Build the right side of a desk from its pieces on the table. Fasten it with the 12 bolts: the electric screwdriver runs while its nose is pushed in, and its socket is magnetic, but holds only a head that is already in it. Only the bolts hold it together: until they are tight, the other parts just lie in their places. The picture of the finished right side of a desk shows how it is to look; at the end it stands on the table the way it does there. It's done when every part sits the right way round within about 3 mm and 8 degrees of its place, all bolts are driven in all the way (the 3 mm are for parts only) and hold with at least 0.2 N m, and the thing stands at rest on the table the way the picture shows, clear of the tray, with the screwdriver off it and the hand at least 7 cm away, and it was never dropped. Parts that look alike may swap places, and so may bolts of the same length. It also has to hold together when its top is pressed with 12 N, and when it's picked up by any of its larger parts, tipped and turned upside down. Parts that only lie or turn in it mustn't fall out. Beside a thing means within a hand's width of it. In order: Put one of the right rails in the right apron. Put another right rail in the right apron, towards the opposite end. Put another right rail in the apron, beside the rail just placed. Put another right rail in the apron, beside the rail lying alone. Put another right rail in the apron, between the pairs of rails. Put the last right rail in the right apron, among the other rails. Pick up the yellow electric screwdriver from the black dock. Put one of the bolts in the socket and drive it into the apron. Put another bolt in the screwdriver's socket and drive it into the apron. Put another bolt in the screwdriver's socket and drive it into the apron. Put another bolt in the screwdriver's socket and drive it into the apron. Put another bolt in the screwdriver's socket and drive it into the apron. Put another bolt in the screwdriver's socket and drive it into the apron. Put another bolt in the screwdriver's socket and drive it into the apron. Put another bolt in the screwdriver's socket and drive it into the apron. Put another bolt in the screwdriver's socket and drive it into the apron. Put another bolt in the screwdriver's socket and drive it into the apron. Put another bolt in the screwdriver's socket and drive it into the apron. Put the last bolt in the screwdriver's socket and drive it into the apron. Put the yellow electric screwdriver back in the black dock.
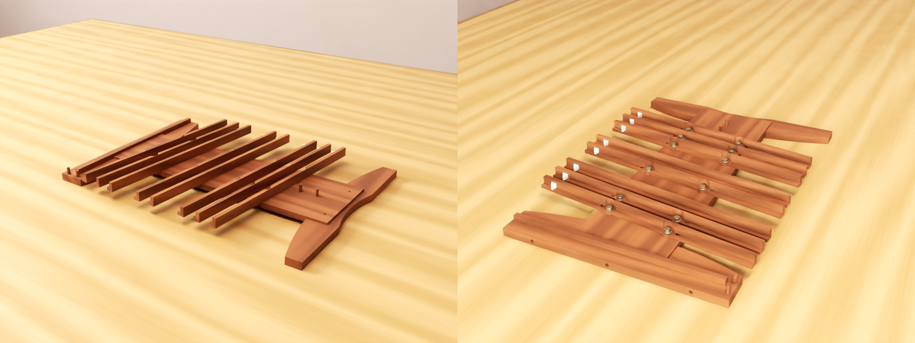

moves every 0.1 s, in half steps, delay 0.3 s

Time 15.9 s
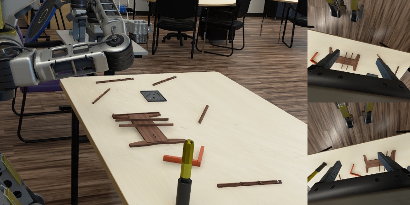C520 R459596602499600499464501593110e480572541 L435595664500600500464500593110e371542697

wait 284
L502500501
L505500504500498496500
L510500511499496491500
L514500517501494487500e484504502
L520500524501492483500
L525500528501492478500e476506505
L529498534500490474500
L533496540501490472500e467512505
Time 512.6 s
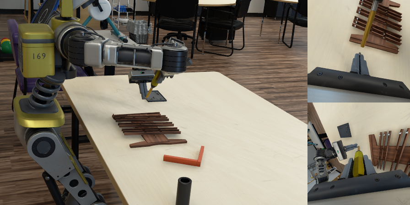C520 R514634690476577559528564428031e522585585 L501668719522580444407500462001e421612769

hold
hold
L500500500
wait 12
L501500498504500502500
L502500494509500504500
L502498490517502507500
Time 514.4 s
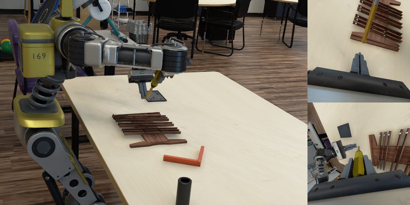C520 R514634690476577560528564428031e522585585 L501668721522580444407500462001e420612770

L503498488524502510500
L504496485528500510500
L505492483527498509500
L504490486521500507500
L505492489513500506500
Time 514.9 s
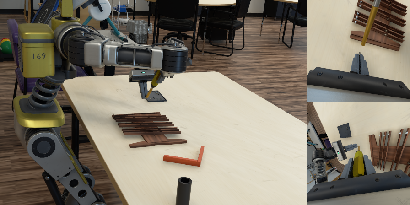C520 R514634690476577560528564428031e522585585 L501668720519585451407499463001e425611769

L503492493506500502500
L502494496
hold
hold
hold
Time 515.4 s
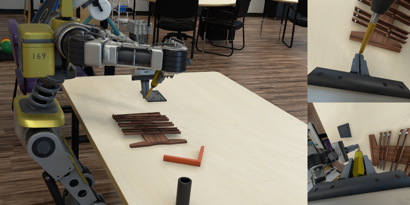C520 R514634690476577560528564428031e522585585 L503666716513594468407500463001e432609767

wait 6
L499498497
hold
L500498496
L502496494
L502494494
L503490493
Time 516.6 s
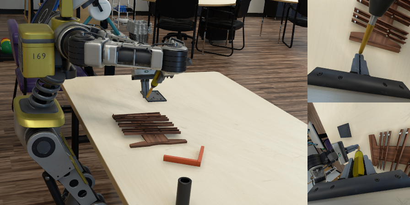C520 R514634690476577560528564428031e522585585 L503666715513594468407500463001e432609767

L502488490
L502488490
L504488491
hold
hold
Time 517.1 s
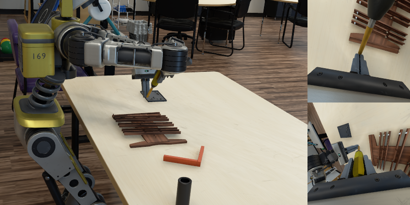C520 R514633689476577559528564428031e522585585 L503664714512594469407500462001e434609767

hold
L502496494
L501498498
L500500500
L500500500
L500500500
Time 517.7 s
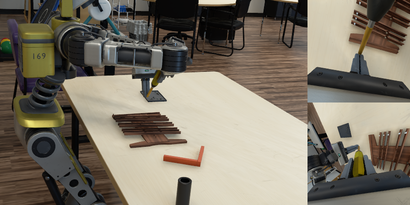C520 R514633689476577559528564428031e522585585 L503664714512594469407500462001e434609767

L500500500
hold
hold
L501498498
hold
hold
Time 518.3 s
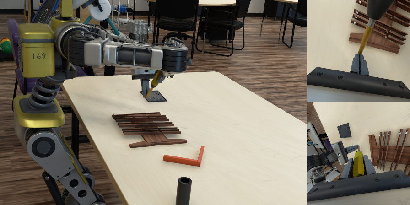C520 R514634690476577559528564428031e522585585 L503665714512594468407500463001e433609767

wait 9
L500500500
L499502502
L497506507498500499500
L494510513494500498500
L493514517486500496500
L494510519479500493500
L494508519474500489500
L495508517471500487500
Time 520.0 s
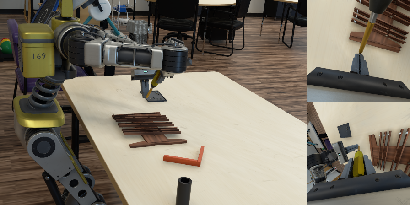C520 R514634690476577560528564428031e522585585 L502666716513593466407500463001e431609768

L496506514476500490500
L500504511485498494500
L500502504493500497500
L499500502
L500500500500500500500
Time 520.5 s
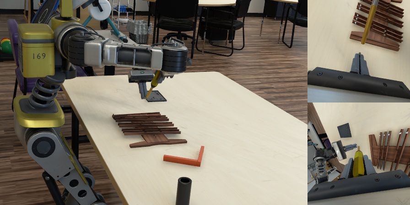C520 R514634690476577560528564428031e522585585 L501668721522581446407500463001e421612770

hold
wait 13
L499498497
L501498494
L504498486
L506496476
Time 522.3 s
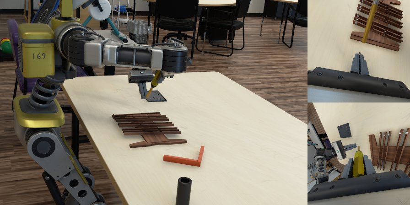C520 R514634690476577560528564428031e522585585 L501669721522580444407500463001e420612770

L506494476
L507494479
L504494485
L503494493
L501496498
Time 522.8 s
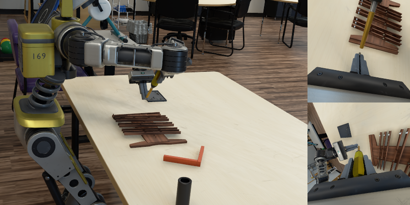C520 R514634690476577560528564428031e522585585 L502668717522580444407500463001e422613769

hold
hold
hold
hold
L500500500
hold
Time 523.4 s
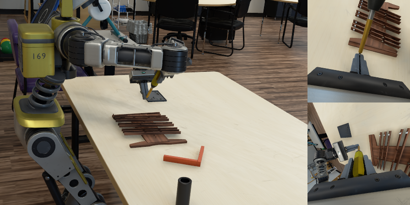C520 R514634690476577560528564428031e522585585 L503667715522580444407500463001e423613769

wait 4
L501498498
L502496496
L502494494
L502492494
L503490493
L504488491
L505486489
L505488489
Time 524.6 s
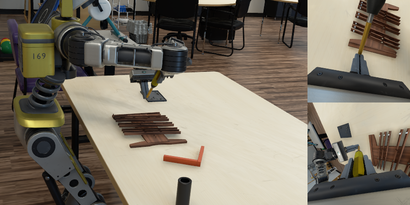C520 R514634690476577560528564428031e522585585 L503665714522580445407500463001e424613769

L504490491
hold
L502494494
L502496496
L500500500
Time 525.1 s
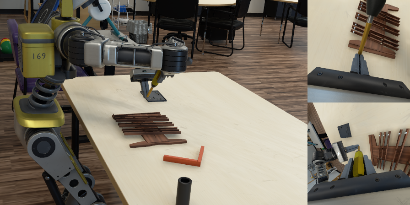C520 R514633689476577559528564428031e522585585 L503664713522581445407499462001e424612769

L500502500
L499502502
L499500502
hold
hold
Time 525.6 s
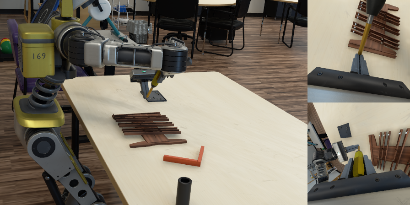C520 R514634689476577559528564428031e522585585 L503665713522580445407500463001e424613769

hold
hold
hold
hold
hold
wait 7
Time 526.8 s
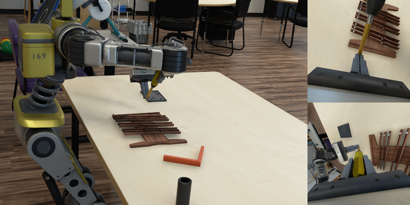C520 R514634690476577560528564429031e522585585 L503665714522580444407500463001e424613769

hold
hold
hold
L500500500500500500514
L500500500500500500509
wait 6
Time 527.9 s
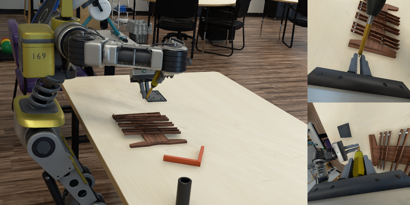C520 R514634690476577560528564428031e522585585 L503665714522580444407500463009e424613769

hold
R501496498 L498500506
R501492494 L494498508
R500488485496500498500 L491496511
R496488470491500496500 L488496502498498499500
R492490449482500492500 L487498479498494499500
R488492427472500488500 L486502451500490500500
R480494409462500486500 L487504425500488500500e511504496
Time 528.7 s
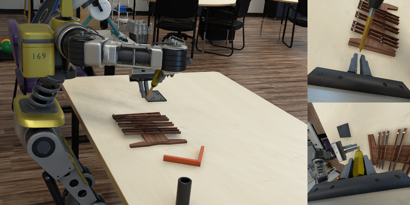C520 R514632687477578558528562427031e521584584 L502665715523580444407500462009e422612769

R477496397455500483500 L487504408498488499500
R476496394453500482500e484444482 L489504399496488498500
R476496398455500483500 L489506399496486498500
R477498407459500484500 L488506401498486499500
R482504425468500488500 L487504403498486499500
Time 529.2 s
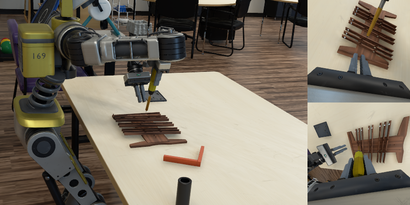C520 R510631665489595530535532412031e519574577 L499665698528579446411500454009e423613768

R489508450479500493500 L487506408496486498500
R495510472486500496500 L490508422496488498491
R498506488 L493512440498490499500
R498502499 L495514461
L497514481
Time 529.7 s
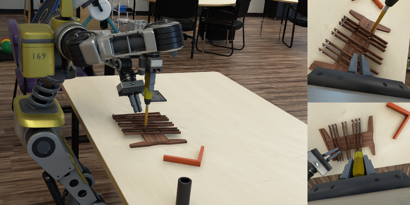C520 R505632645500600501537501407031e516566574 L496667672536577448418500443007e432624760

L500510496
hold
hold
hold
L500500500
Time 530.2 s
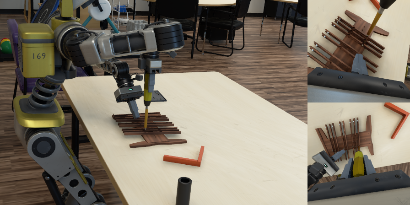C520 R505633645501600500537500407031e516566575 L495670665538577449420500440000e435630754

hold
hold
hold
hold
hold
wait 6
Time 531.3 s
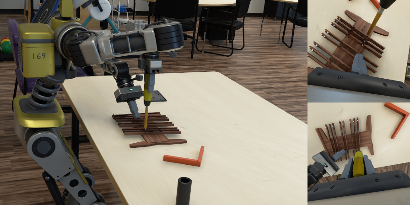C520 R505633645501600500537500407031e516566575 L495670665538577449420500440000e435630754

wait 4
R500500500 L502502494
R500504500 L507506488
R500510500 L512510481
R498514499 L517512477
R498514499 L513514480
R500512500 L507514488
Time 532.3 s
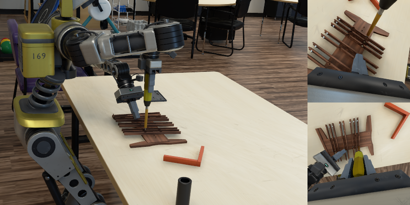C520 R505633645501600500537500407031e516566575 L496671663538577449420500440000e436631753

R500508500 L503510497
R500504500 L501506498
R500502500 L500504500500498500500
R500502500
hold
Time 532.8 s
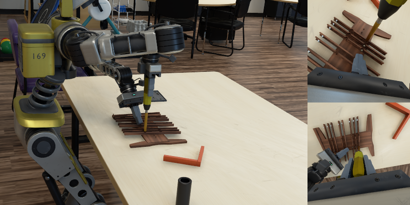C520 R505637645501600500537500407031e517568575 L498674659538577448420500441000e439634749

hold
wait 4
R500500500
R500502500
R500506500
R500508500
